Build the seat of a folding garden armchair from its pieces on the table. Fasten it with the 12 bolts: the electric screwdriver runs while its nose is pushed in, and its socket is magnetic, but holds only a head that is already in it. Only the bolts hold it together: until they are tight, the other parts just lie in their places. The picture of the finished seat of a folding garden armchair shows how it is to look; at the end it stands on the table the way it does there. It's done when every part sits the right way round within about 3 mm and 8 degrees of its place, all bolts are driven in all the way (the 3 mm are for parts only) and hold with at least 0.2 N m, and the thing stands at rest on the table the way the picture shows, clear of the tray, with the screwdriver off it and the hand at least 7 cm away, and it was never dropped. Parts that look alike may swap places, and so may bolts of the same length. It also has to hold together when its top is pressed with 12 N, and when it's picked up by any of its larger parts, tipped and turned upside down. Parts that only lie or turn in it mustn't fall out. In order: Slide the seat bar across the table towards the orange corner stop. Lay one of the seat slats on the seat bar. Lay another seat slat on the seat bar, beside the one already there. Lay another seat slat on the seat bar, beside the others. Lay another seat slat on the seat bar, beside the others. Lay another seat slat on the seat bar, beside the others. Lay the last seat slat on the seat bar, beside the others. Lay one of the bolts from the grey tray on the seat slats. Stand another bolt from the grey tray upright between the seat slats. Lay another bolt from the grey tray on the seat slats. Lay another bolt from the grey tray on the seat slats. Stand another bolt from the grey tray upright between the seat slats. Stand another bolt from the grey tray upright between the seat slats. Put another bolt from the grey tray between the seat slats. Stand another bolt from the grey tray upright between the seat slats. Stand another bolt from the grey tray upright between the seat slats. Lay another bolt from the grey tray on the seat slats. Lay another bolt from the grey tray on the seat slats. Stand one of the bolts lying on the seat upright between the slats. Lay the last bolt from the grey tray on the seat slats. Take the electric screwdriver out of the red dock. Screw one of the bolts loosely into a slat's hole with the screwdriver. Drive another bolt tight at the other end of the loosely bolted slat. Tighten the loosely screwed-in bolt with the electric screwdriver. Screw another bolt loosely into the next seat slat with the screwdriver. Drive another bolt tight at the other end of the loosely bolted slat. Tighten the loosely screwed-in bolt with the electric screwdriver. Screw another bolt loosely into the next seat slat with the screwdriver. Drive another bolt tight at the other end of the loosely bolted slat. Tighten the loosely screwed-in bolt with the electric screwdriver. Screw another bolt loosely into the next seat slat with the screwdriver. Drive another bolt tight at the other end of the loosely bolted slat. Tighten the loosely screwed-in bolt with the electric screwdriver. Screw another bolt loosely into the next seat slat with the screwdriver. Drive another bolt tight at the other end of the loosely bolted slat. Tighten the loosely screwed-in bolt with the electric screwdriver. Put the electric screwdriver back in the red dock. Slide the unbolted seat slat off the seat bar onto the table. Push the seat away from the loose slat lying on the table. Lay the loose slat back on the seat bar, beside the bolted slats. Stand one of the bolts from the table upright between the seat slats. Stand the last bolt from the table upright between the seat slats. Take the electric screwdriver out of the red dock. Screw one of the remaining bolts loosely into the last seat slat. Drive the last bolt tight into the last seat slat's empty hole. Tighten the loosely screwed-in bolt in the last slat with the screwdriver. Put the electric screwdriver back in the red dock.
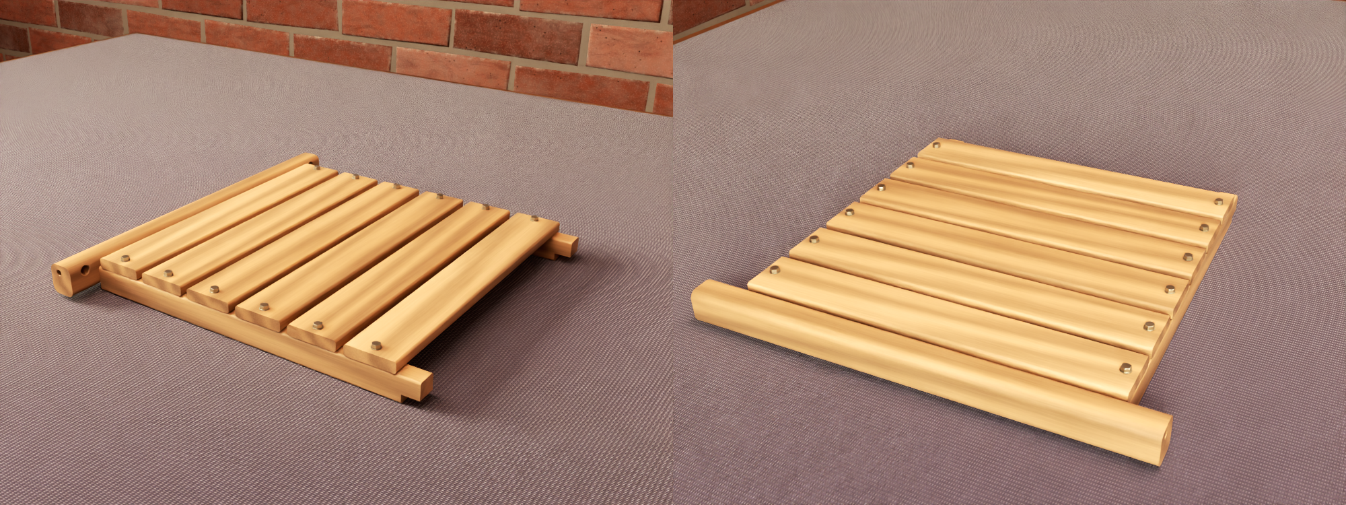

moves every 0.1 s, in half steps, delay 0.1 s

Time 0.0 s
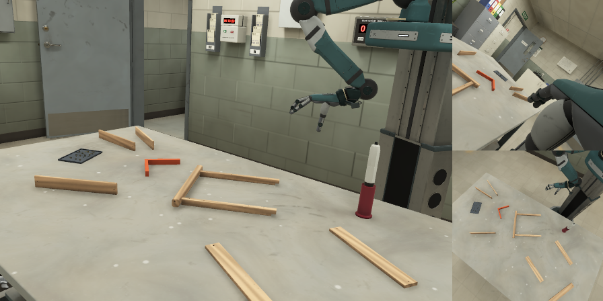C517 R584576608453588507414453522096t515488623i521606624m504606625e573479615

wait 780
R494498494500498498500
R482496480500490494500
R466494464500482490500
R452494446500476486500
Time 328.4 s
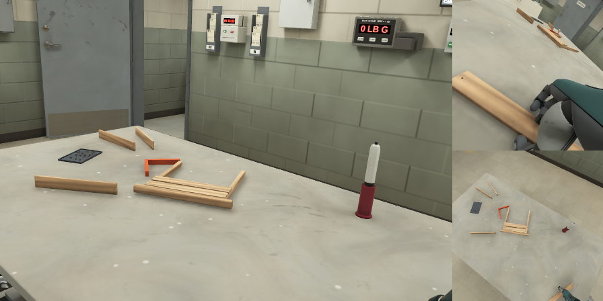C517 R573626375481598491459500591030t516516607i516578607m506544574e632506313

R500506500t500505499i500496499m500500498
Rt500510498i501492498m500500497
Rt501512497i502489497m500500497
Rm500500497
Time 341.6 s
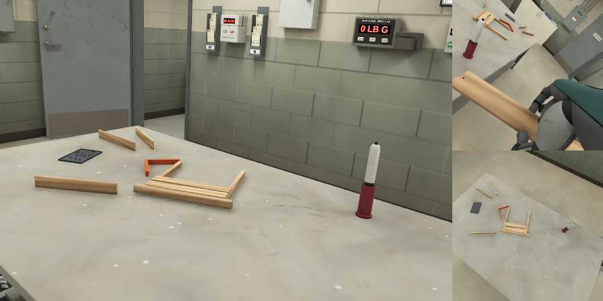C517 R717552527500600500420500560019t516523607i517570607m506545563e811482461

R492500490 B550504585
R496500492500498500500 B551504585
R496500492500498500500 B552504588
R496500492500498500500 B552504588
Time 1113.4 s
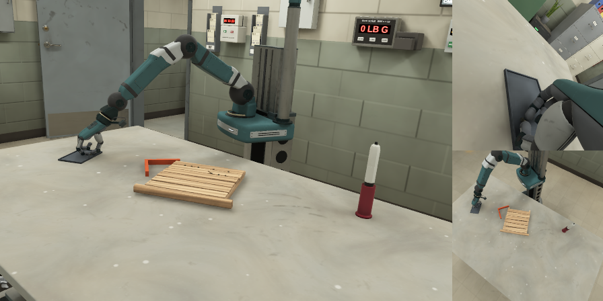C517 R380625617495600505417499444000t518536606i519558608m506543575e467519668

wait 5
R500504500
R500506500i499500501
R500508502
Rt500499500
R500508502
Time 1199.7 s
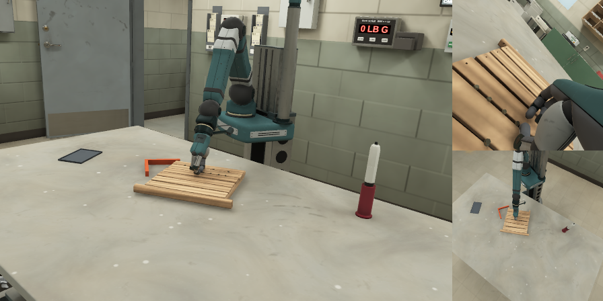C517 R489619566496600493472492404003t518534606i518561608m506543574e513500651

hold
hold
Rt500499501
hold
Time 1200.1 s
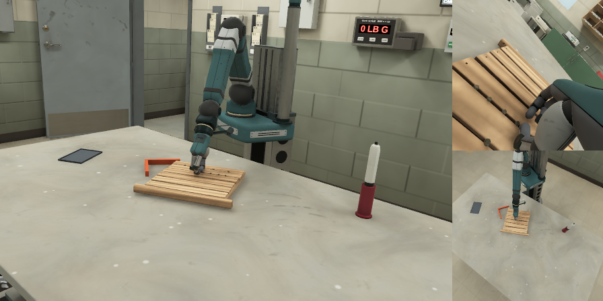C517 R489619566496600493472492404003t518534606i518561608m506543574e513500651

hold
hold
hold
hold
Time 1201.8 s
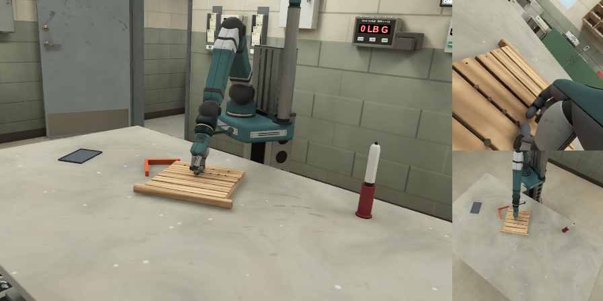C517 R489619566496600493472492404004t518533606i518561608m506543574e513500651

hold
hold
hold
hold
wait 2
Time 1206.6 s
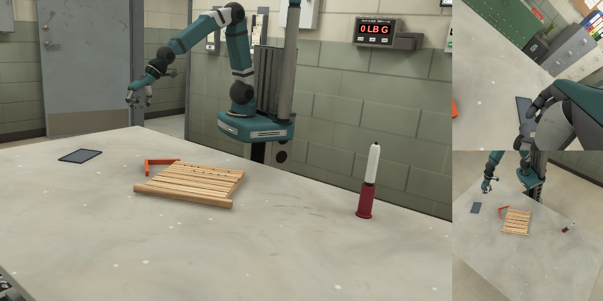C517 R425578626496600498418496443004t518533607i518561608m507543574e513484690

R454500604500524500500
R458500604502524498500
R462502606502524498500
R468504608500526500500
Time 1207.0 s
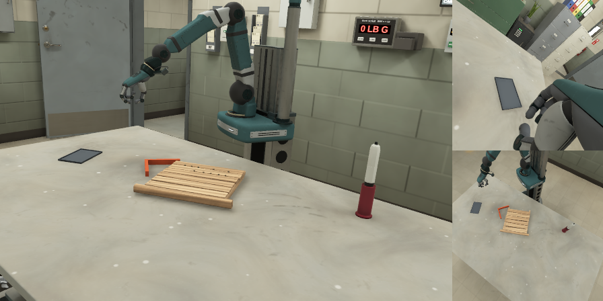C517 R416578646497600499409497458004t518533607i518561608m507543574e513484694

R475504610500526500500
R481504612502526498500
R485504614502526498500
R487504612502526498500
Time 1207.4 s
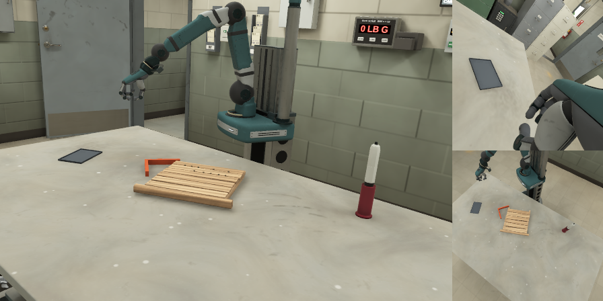C517 R411578667498600499403498475004t518533607i518561608m507543574e514484697

R493504612502526500500
R499506614502526500500
R503506618502526498500
R501506616502526498500
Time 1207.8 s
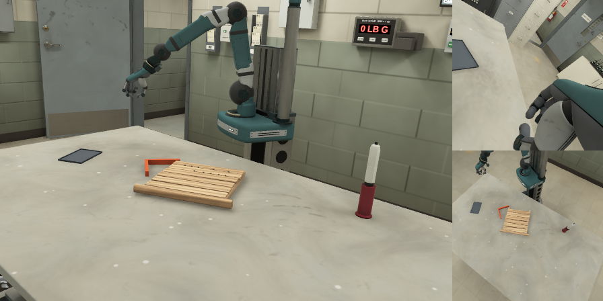C517 R410579689499600499400499493004t518533607i518561608m507543574e516483700

R501506610500526498500
R504506602500524498500
R506504582500518500500
R506506560502512500500
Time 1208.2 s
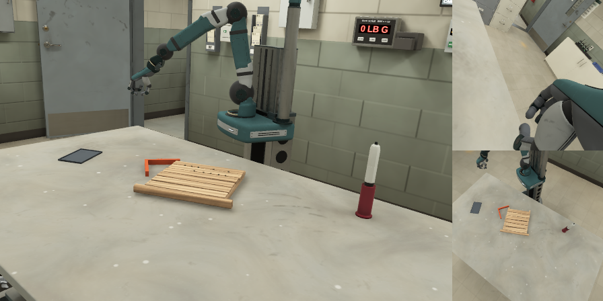C517 R411580710500600499401500512004t518533607i518561608m507543574e516483702

R504504536502508500500
hold
hold
hold
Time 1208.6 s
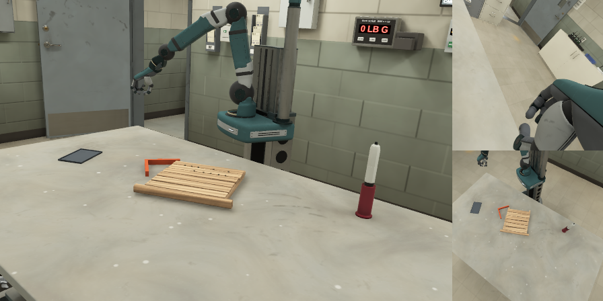C517 R412581718500600499402500518004t518533607i518561608m507543574e515483703

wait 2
R500500500500500500500
hold
B494500500
B482500500
B472500500
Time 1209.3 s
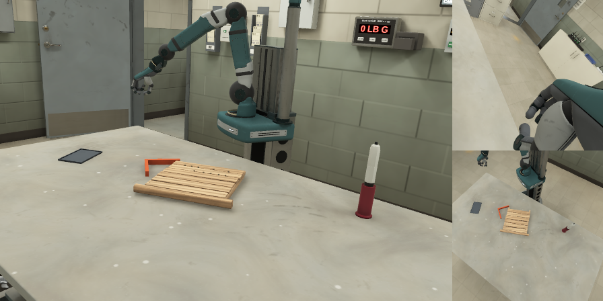C517 R413581718500600500402501518004t518533607i518561608m507543574e518483705

B472500500
B484500500
B496500502
R496504492500498498500 B501500507
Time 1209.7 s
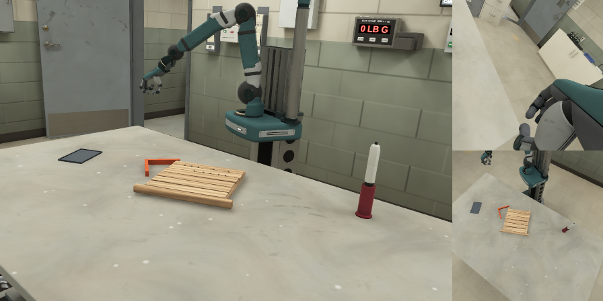C517 R421580722500600499402500518004t518533607i518561608m507543574e525483708

R498502486500496500500 B500500513
R502498482500496500500 B500500519
R500498478500494500500 B500500525
R498500474500494500500 B500500531
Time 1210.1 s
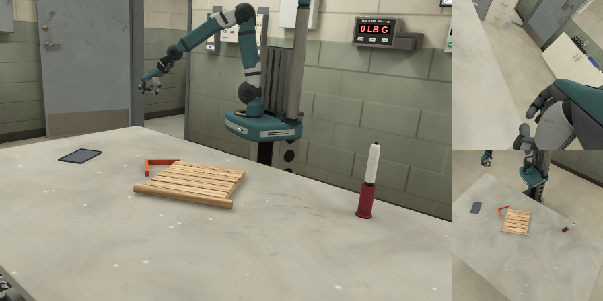C517 R421581714500600500401501511004t518533607i518561608m507543574e525483706

R500500474500494500500 B500500536
R502500476 B500500540
R500500476500496500500 B500500545
R502500478500496500500 B500500550
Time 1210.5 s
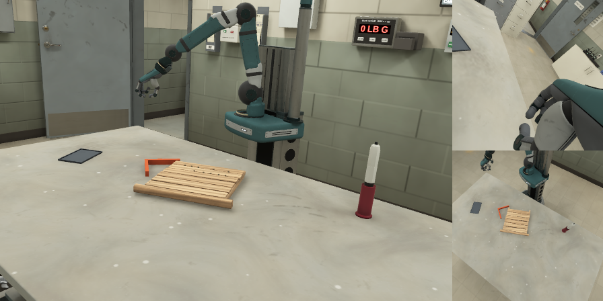C517 R421581698501600500400501499004t518533607i518561608m507543574e526483704

R504500476500494500500 B500500556
R506500476500494500500 B500500560
R506500478 B500500564
R506500482500496500500 B500500568
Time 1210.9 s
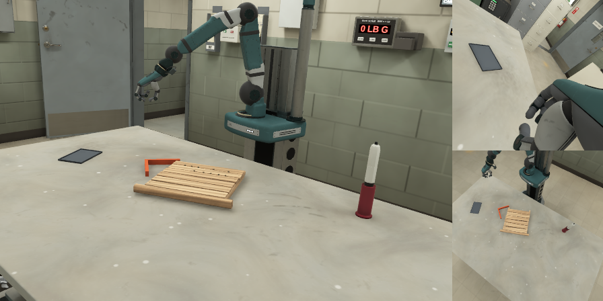C517 R426581673501600500402501479004t518533607i518561608m507543574e528483699

R506500482500496500500 B500500572
R508500484500496500500 B500500575
R508500486 B500500577
R508500486500498500500 B500500581
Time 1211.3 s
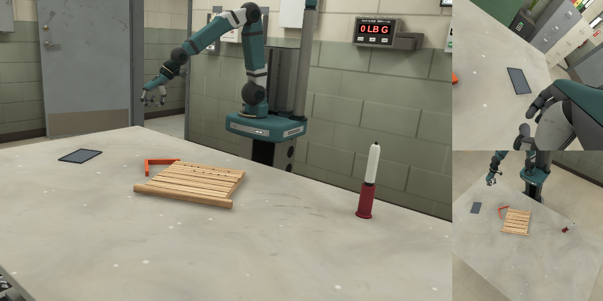C517 R439581646501600500410501457004t518533607i518561608m507543574e531483694

R508498486500496500500 B500500584
R508500488 B500500585
R508500492 B500500587
R506500494500498500500 B500500588
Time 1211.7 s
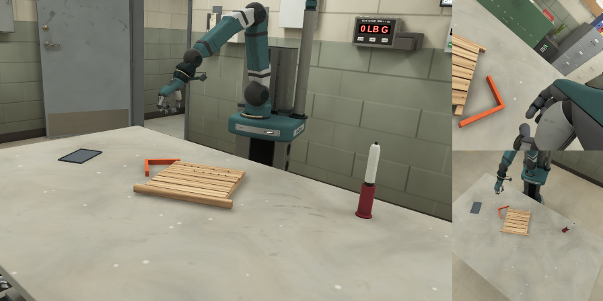C517 R459581619501600500424501435004t518533607i518561608m507543574e536483690

R506498494 B500500590
R506500496 B500500591
R506500498 B500500591
R504500498 B500500591
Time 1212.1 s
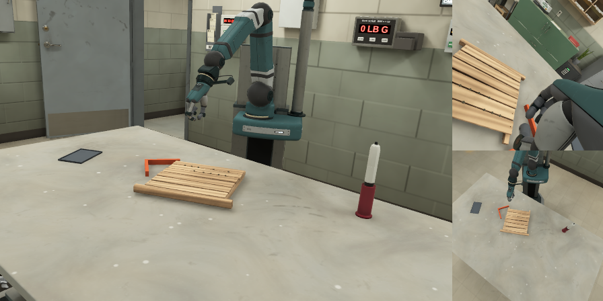C517 R488581598501600500444501417004t518533607i518561608m507543574e542483687

B500500590
R500500500500500500500 B500500589
R498500502 B500500588
R496500502 B500500587
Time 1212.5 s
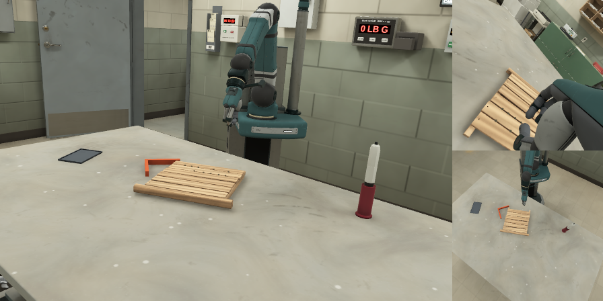C517 R524581584501600500470501405004t518533607i518561608m507543574e551483685

R496500500 B500500585
R494500500500502500500 B500500583
R492500500 B500500580
R490500500500502500500 B500500577
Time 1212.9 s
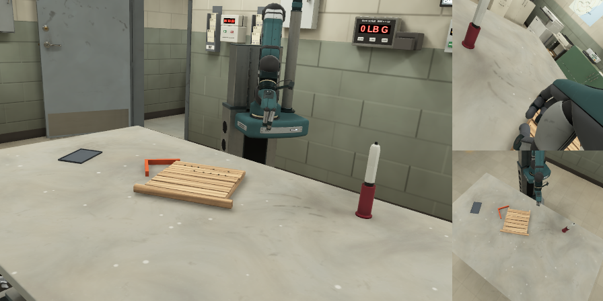C517 R551581581501600501490501400004t518533607i518561608m507543574e556483685

R488500500500504500500 B500500573
R486500498 B500500570
R484500498498504500500 B500500567
R484500498 B500500563
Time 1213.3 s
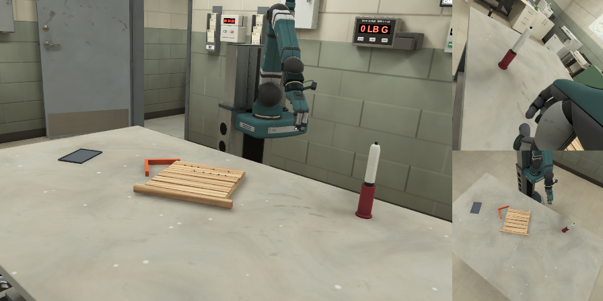C517 R579581584501600501512501401004t518533607i518561608m507543574e562483687

R484500498500504500500 B500500558
R482498494500504500500 B500500553
R480500492500504500500 B500500548
R480500494500504500500 B500500544
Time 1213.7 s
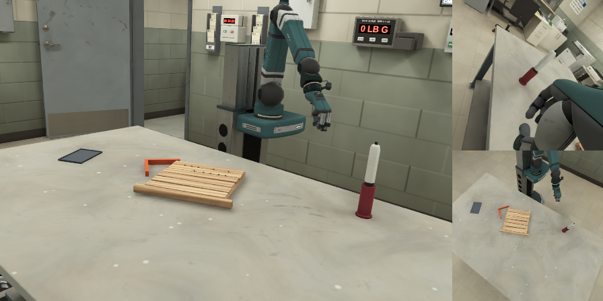C517 R595581588501600500524500403004t518533607i518561608m507543574e565483689

R480500494500504500500 B500500539
R478500492500504500500 B500500533
R478500490500506500500 B500500527
R476500490500506500500 B500500522
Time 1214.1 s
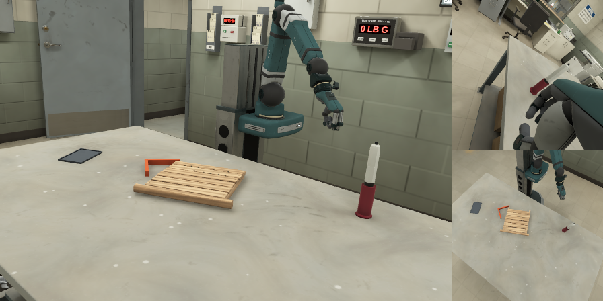C517 R605581593500600500533500405004t518533607i518561608m507543574e567483690

R478500490500506500500 B500500517
R478500490 B500500511
R476500488500506502500
R476500490500506500500
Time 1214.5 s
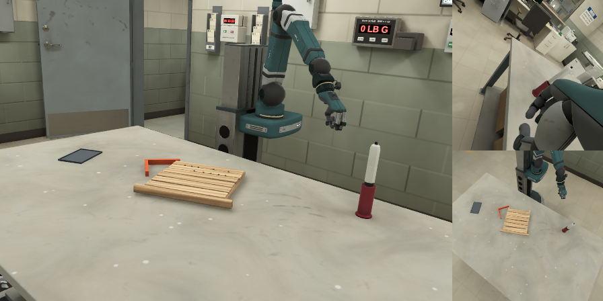C517 R607581593500600500533500406004t518533607i518561608m507543574e568483690

R480500492
R486500494500502500500
R492500496
hold
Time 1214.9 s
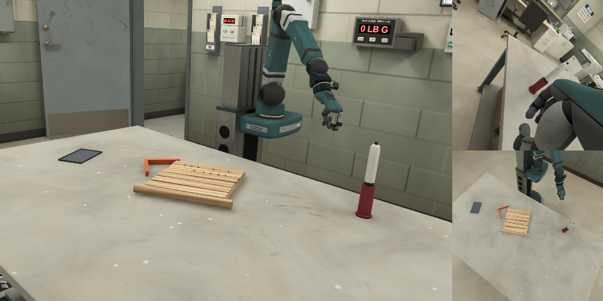C517 R603581592500600500530500405004t518533607i518561608m507543574e567483690

R498500500500500500500
hold
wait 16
R500500498
R504500484494492504500
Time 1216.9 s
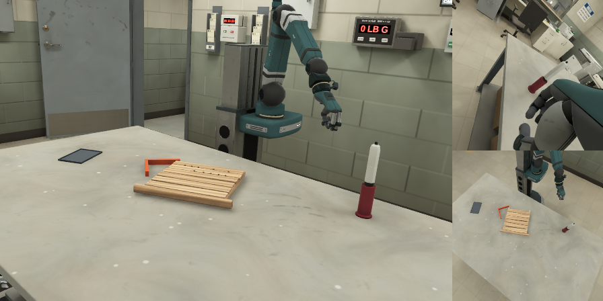C517 R603581591500600500530500405004t518533607i518561608m507543574e567483690

R510502468486484508500
R516502456480478512500
R516500452476476514500
R518498452476476514500
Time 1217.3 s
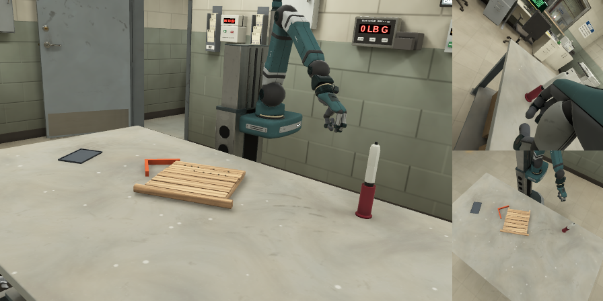C517 R604581584494599490541493409004t518533607i518561608m507543574e568484686

R518496454476476514500
R518498454476476516500
R518500452474478516500
R516502452474478516500
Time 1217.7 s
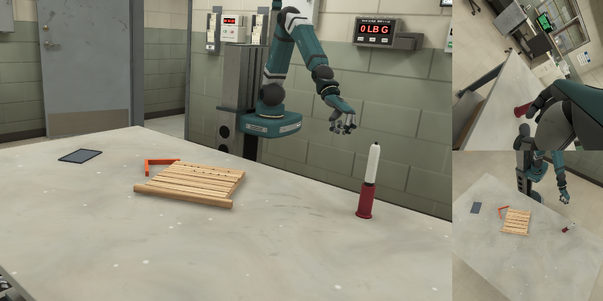C517 R608580574487595472558484420004t518533607i518561608m507543574e571486680

R514500452474480518500
R514498452474480518500
R516500452474482518500
R518502452474482518500
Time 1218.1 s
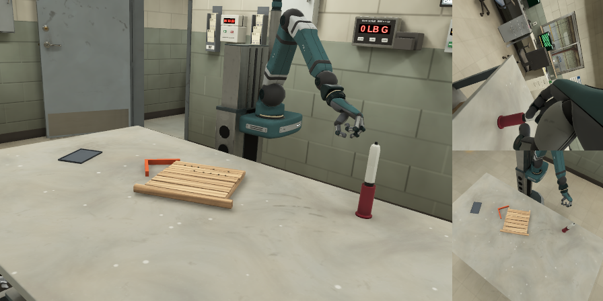C517 R611580563481586453571479433004t518533607i518561608m507543574e573488673

R518504452474484518500
R518502450474484520500
R518502450474484520500
R520502450472486520500
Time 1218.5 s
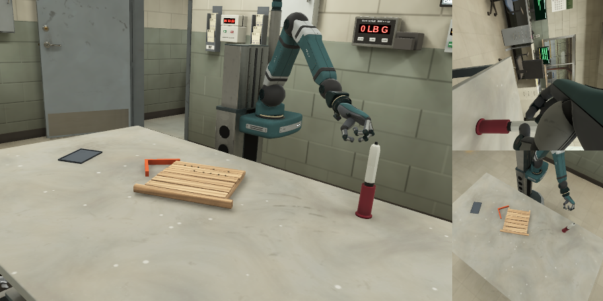C517 R614580552477573436581478446004t518533607i518561608m507543574e576492666

R520504452472486520500
R516504452472488522500
R514502452472488522500
R514502450472490522500
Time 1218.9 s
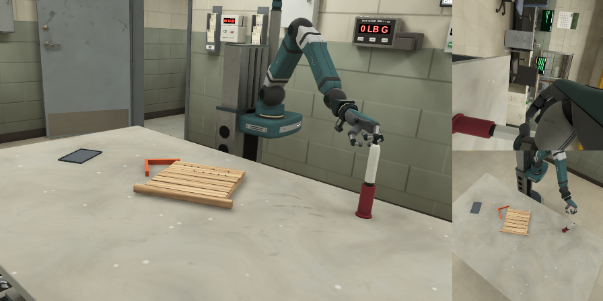C517 R617580541474555421589482458004t518533607i518561608m507543574e580497658

R516504450472490522500
R516504456474492520500
R514504464478494516500
R508502478486496510500
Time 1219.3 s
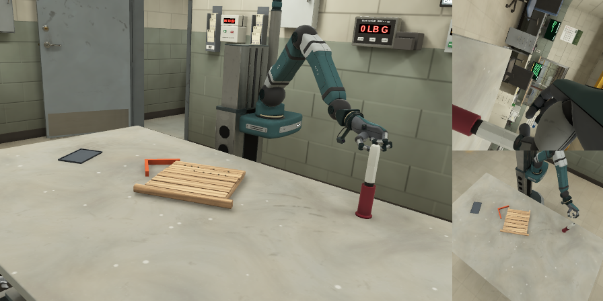C517 R621580529472533410594490467004t518533607i518561608m507543574e584505648

R504500492
hold
hold
hold
hold
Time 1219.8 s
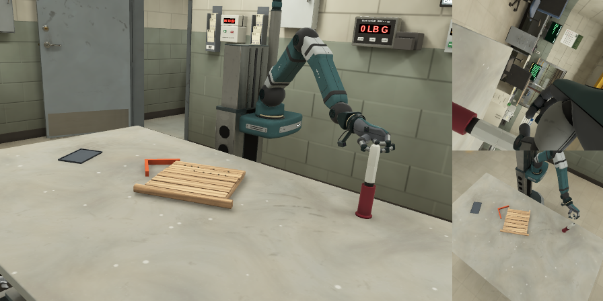C517 R621580528472530409594490468004t518533607i518561608m507543574e584506647

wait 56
Rt507503501i500502500m500501502
Rt528515501i501508499m499505512
Rt543532493i502512498m498515524
Rt541546481i504516497m498531530
Rt521550471i503511498m499532522
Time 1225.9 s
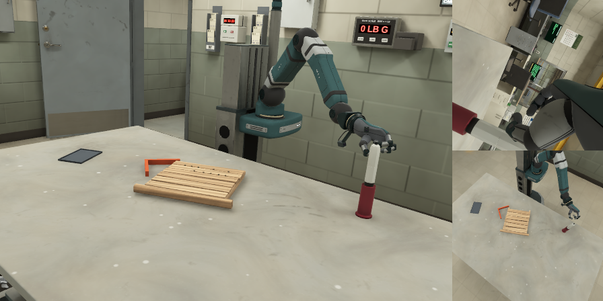C517 R621580528472530409594490468000t553552607i519570606m505552592e584506647

Rt504536475i503508499m500525513
Rt497519486m501514505
Rt496507496
Rm500503501
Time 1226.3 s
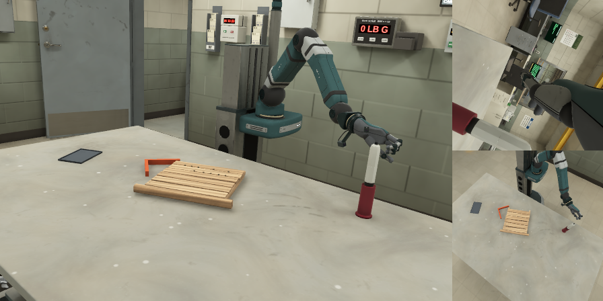C517 R621580528472531409594490468000t566595579i523580605m505582611e584506647

hold
hold
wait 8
R498504492
R492512472500502500500
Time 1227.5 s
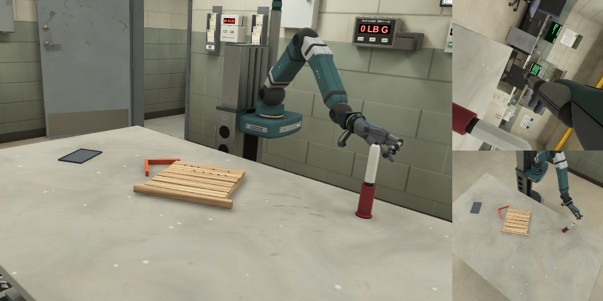C517 R621580528472530409594490468000t565596579i523580605m505584611e584506647

R484522450500506500500
R478532432500506500500
R472534430500508500500
R464534438500508500500
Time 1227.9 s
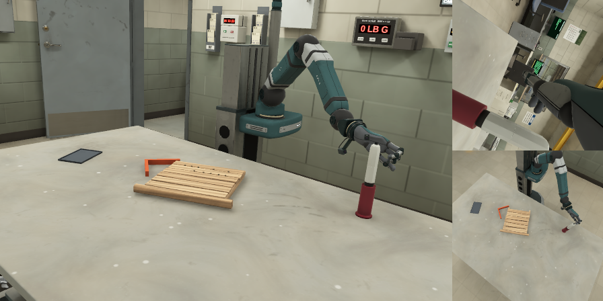C517 R618585517469531410593490464000t565596579i523580605m505584611e584512641

R458530454500508500500
R456522470500508500500
R460514482500506500500
R470508492500504500500
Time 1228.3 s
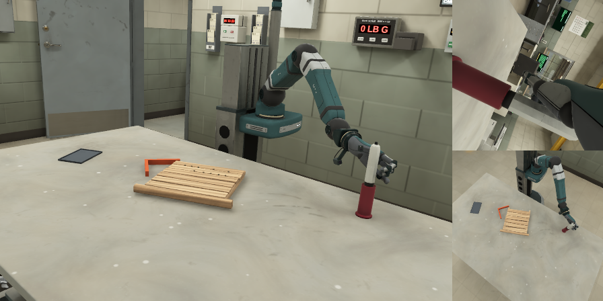C517 R609590509464531412591491459000t565596579i523580605m505584611e582520634

R480502496
R490500500500502500500
hold
R500500500
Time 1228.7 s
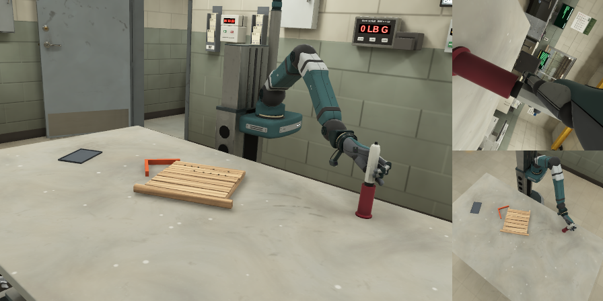C517 R605591508462531413590491458000t565596579i523580605m505584611e581521633

Ri500494495m500493495
Rt499500500i500493495m500492494
Rt498500500i500492495m500491495
Rt498501500i500493496m500492496
Rt496502500i500493496m500492495
